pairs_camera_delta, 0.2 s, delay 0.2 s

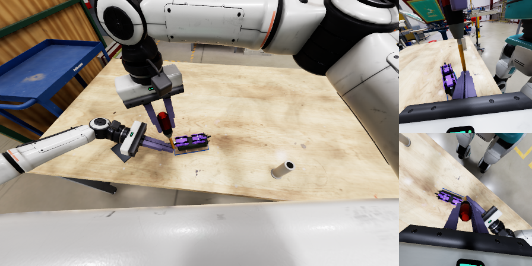R -103 -23 404, 0 56 83, -91 35 -23, 30. L -115 64 537, 92 31 23, -14 82 -55, 1. Base. Head -2 56. Camera 591, 0 -56 -83

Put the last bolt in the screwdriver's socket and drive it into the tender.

R: position x=+0 y=-1 z=-1 rotation rx=+0.0 ry=+2.0 rz=+3.0 grip=-10 | L: position x=+0 y=+0 z=+0 rotation rx=+0.0 ry=-0.1 rz=+0.0 grip=-1 | base forward=+0 left=+0 turn_left=+0.0
